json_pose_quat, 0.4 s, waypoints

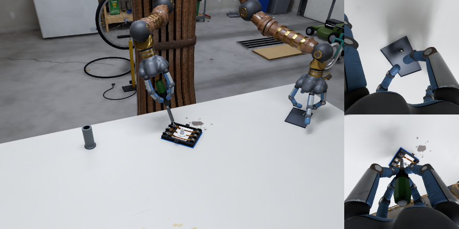R 455 -221 164, 28 23 -93, 77 52 36, 26, tips 0 -23 177, 24 0 178, 1 23 178, -21 0 179. L 615 441 46, 0 0 -100, 64 77 0, 18, tips 0 19 163, 146 0 158, 0 -19 163, -146 0 158. Base. Camera 1401 -571 745, -77 32 -56, 38 93 1
{"right": {"position": [0.455, -0.221, 0.164], "rotation": [0.072, 0.458, 0.870, 0.170], "gripper": 0.026, "thumb": [0.000, -0.023, 0.177], "index": [0.024, 0.000, 0.178], "middle": [0.001, 0.023, 0.178], "ring": [-0.021, 0.000, 0.179]}, "left": {"position": [0.615, 0.441, 0.046], "rotation": [0.002, -0.342, -0.940, 0.000], "gripper": 0.018, "thumb": [0.000, 0.019, 0.163], "index": [0.146, 0.000, 0.158], "middle": [0.000, -0.019, 0.163], "ring": [-0.146, 0.000, 0.158]}, "base": [0.000, 0.000, 0.000]}

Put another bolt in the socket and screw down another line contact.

{"right": {"position": [0.449, -0.215, 0.155], "gripper": 0.011, "thumb": [-0.002, 0.003, 0.160], "index": [-0.011, 0.000, 0.155], "middle": [0.001, -0.014, 0.152], "ring": [0.016, -0.001, 0.152]}, "left": {"gripper": 0.019, "index": [0.145, 0.000, 0.158], "ring": [-0.146, 0.000, 0.157]}}
